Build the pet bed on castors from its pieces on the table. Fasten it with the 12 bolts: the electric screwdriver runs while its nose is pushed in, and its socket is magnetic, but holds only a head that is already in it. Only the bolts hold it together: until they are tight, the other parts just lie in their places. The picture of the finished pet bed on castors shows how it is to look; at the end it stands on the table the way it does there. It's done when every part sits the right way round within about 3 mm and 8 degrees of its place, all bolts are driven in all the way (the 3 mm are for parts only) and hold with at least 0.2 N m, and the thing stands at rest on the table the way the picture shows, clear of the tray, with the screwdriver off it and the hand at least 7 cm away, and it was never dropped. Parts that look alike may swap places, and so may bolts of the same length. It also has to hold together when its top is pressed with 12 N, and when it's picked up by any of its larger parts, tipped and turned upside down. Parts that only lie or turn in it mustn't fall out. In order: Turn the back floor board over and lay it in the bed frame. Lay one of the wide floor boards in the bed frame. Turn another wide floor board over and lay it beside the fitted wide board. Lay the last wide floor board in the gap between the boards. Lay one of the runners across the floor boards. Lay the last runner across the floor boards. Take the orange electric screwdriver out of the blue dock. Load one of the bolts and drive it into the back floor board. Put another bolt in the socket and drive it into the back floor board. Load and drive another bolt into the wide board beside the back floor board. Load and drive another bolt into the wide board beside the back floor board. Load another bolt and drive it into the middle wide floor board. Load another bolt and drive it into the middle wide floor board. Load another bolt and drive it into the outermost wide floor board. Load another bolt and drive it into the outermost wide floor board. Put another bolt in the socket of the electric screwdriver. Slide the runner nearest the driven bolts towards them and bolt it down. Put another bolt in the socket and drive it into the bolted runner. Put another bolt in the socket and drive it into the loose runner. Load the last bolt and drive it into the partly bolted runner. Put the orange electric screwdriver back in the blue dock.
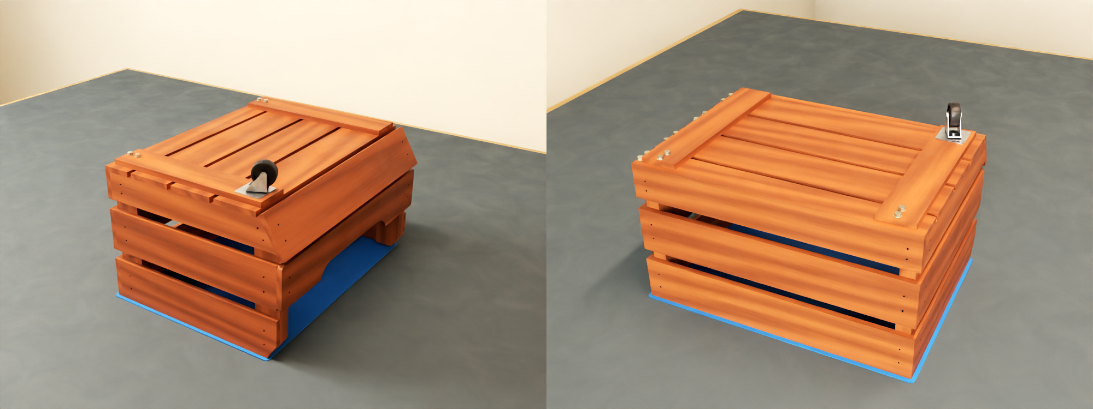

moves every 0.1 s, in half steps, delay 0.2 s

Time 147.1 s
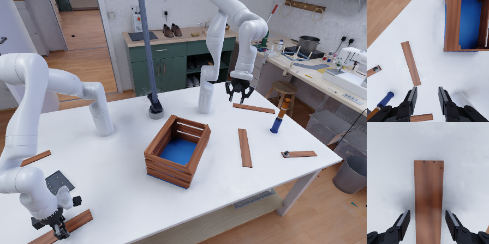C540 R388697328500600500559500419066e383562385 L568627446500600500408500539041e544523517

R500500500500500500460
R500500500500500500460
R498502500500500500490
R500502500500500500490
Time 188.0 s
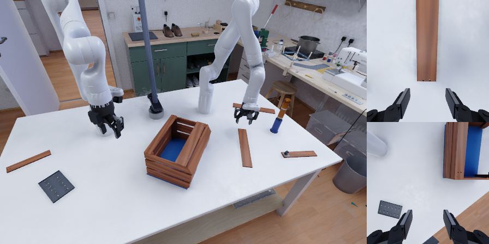C540 R431628387500600500592500462059e391524451 L597685473501600500401501514066e567533483

hold
hold
hold
hold
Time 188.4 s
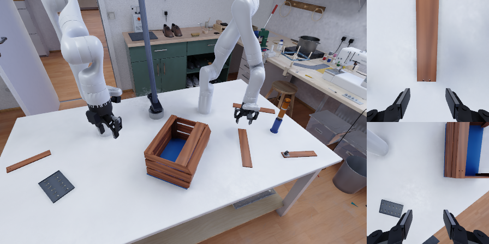C540 R430628387500600500592500461059e391524451 L597685473501600500401501514066e567533483

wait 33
L500500498
L501500492
L499504476
L494508454
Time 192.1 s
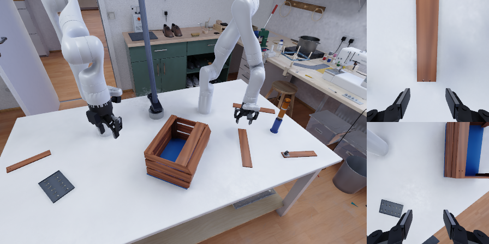C540 R430628387500600500592500461059e391524451 L597685472501600500401501514066e567533483

L490512435e484518454
L490514419500502500500
L489514411
L486512405
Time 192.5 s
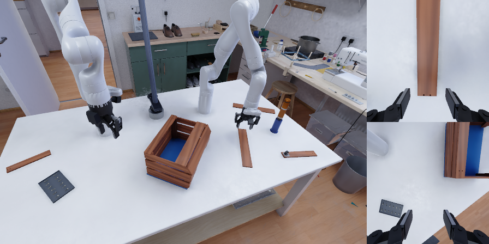C540 R430628387500600500592500461059e391524451 L595688460501600501401501514066e564537474

L484512405
L486510405e471530447
L489510409500502500500
L494514418
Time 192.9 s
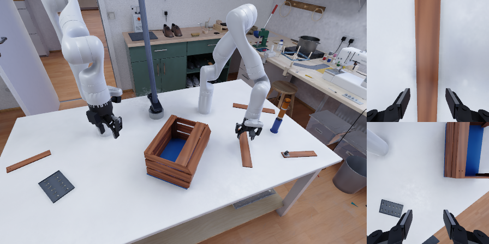C540 R430628387500600500592500461059e391524451 L592690439501600501401501515066e558543462

L496520438
L497524462
L496524482
L497520494
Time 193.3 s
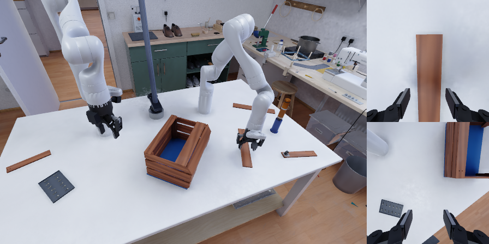C540 R430628387500600500592500461059e391524451 L591693426501600501401501515066e556548455

L500512500
L498506502
L500502500
hold
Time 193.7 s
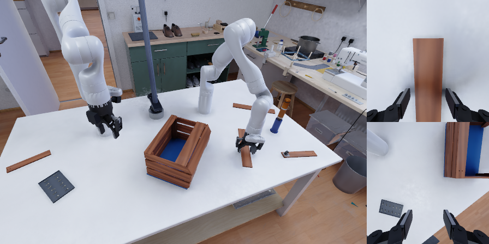C540 R430628387500600500592500461059e391524451 L590697425501600501401501515066e557551452

hold
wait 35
L498498498
hold
hold
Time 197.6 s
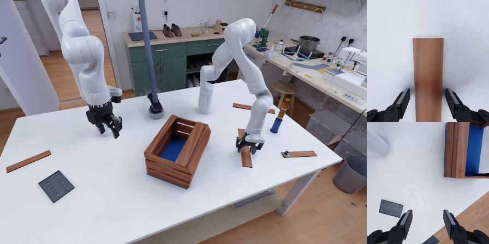C540 R430628387500600500592500461059e391524451 L590697425501600501401501515066e557551452

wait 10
L500500500500500500460
L500500500500500500460
L500498500500500500460
L500500500500500500490
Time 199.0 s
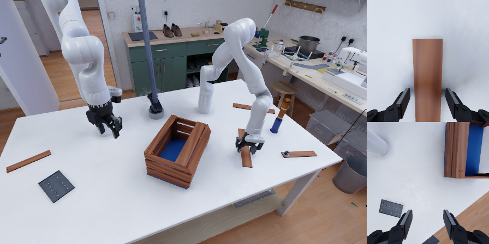C540 R430628387500600500592500461059e391524451 L590697425501600501401501516056e557551452

L500500500500500500490
L500500500500500500490
hold
hold
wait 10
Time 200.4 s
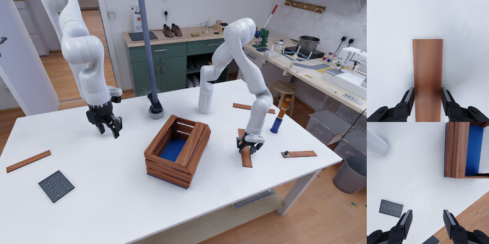C540 R430628387500600500592500461059e391524451 L590697425501600501401501516048e557551452

hold
hold
hold
hold
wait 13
